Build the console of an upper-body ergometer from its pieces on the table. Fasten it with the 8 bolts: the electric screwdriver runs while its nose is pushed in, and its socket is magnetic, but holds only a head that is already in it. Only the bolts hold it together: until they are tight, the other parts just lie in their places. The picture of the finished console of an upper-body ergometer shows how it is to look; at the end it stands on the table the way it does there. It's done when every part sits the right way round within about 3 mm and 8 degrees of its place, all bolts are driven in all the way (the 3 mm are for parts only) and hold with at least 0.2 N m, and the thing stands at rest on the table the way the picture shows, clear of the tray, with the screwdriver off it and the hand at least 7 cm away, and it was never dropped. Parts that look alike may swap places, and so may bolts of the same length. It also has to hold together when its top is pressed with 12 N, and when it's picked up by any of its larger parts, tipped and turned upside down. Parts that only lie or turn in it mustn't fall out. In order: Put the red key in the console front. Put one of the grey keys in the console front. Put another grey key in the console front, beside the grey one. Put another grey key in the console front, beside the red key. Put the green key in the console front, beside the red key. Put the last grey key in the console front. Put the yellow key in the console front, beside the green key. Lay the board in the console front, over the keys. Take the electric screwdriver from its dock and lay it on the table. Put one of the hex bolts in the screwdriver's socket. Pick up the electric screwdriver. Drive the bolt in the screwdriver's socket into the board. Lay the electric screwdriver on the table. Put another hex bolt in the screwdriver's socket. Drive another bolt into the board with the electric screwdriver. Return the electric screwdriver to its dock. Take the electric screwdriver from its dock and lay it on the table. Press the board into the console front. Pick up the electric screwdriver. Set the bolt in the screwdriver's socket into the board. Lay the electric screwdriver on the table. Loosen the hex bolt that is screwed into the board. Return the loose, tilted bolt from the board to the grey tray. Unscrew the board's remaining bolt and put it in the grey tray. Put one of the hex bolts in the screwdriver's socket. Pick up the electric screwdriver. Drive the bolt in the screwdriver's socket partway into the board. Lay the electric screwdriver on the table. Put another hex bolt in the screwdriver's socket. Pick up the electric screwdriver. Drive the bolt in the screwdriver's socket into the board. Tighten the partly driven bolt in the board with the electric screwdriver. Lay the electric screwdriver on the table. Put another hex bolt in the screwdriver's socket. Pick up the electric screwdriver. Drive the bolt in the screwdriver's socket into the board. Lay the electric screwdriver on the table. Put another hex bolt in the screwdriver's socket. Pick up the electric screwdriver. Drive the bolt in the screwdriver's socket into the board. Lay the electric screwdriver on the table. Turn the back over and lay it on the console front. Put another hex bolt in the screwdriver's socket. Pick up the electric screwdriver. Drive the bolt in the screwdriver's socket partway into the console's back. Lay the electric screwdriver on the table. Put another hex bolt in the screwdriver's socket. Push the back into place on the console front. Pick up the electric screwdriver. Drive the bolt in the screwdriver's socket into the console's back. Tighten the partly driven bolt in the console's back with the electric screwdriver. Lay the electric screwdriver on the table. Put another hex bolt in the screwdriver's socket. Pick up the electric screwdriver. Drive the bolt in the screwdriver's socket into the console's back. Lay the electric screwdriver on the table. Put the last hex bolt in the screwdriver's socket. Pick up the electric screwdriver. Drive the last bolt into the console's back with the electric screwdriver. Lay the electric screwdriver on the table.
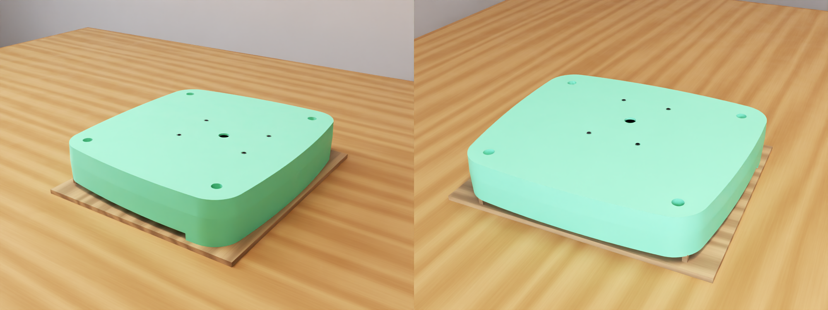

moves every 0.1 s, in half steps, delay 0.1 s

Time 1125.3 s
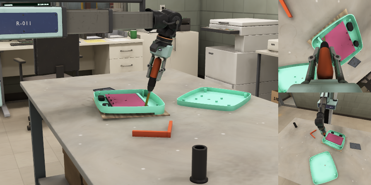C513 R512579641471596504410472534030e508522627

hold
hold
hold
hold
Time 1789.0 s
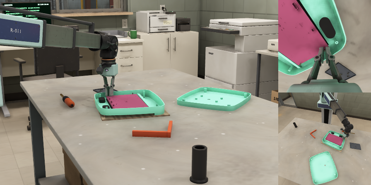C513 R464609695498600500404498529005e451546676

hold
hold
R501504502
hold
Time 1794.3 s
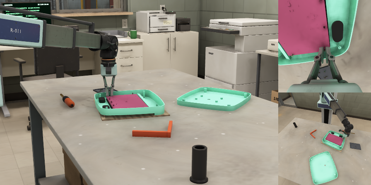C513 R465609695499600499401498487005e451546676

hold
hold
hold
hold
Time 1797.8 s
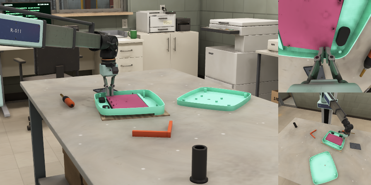C513 R465609696499600499410499456005e451546676

hold
hold
R498504501500496500500
hold
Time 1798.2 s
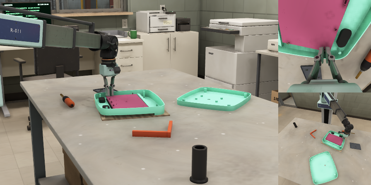C513 R465609696499600498414498449005e451546676

hold
hold
hold
hold
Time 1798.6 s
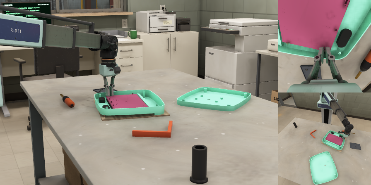C513 R465609696500600498414499448005e451546676

hold
R498504501500496500500
R497504499501488502500
R497504499501482502500
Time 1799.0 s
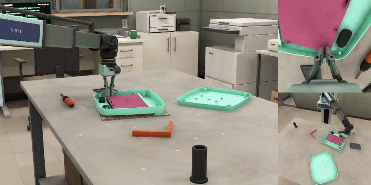C513 R465609696500600498415499447005e451546676

R497504499498478501500
R497504499498480501500
hold
hold
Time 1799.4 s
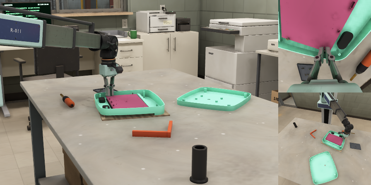C513 R465609696500600498422499438005e451546676

hold
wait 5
R497504499500498500500
R497504499500492500500
R497504499500484500500
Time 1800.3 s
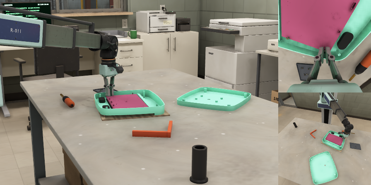C513 R465609696500600498423499437005e451546676

R497504499499478503500
R497506499499478503500
hold
hold
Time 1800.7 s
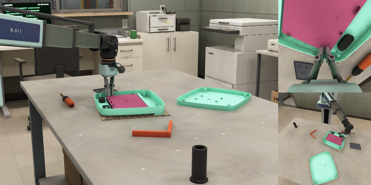C513 R465609696500600498430499429005e451546676

hold
R497506499500498500500
hold
hold
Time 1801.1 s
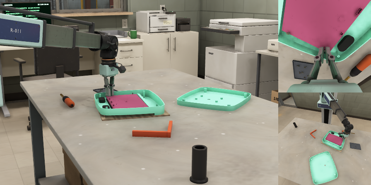C513 R465609696500600498432499427005e451546676

hold
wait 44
R497506499498490501500
R497506499498476501500
R497504499498464501500
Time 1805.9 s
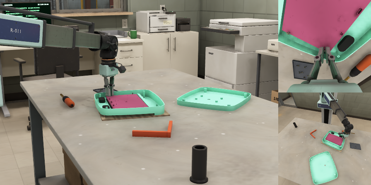C513 R465609696500600498433499426005e451546676

R497504499498458501500
R497504499498466501500
hold
R497504499501492502500
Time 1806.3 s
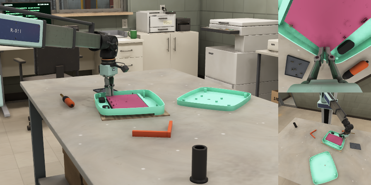C513 R465609697501600498450499413005e451546676

hold
hold
hold
hold
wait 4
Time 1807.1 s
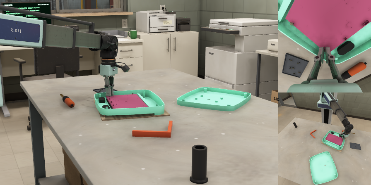C513 R465609697500600499453499412005e451546676

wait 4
R497506499498492501500
R497506499498478501500
R497506499498466501500
R497506497498458501500
R497506497498464501500
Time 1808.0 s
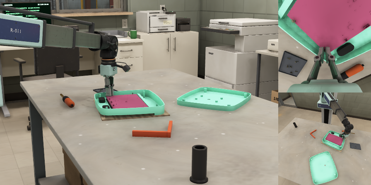C513 R465609697501600498459499409005e451546676

R497506497498476501500
hold
hold
hold
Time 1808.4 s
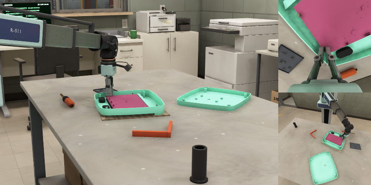C513 R465609697501600498477499403005e451546676

hold
hold
hold
hold
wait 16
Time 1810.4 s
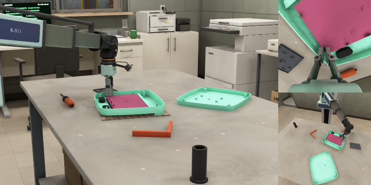C513 R465609697501600498478499402005e451546676

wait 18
R497506497501500502503
hold
hold
R497506497498500501500
